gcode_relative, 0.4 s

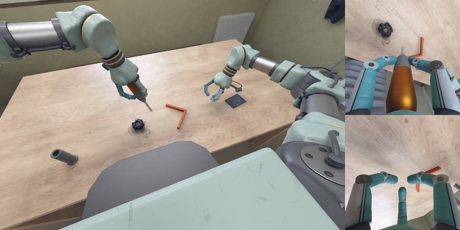R 471 -383 846, -7 39 -92, -9 91 40, 24, tips 0 -20 132, 17 10 133, -17 10 133. L 475 -13 995, 0 -23 -97, 93 -35 8, 29, tips 0 23 146, 20 -11 145, -20 -11 145. Base. Camera 95 -26 1352, 54 -19 -82, -33 -94 0

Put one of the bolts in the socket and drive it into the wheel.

T1 G91 G1 X-2.0 Y-93.5 Z-18.1 A-12.7 B0.5 C1.9 S23.5
T2 G91 G1 X0.0 Y0.0 Z0.0 A0.0 B0.0 C0.0 S14.1
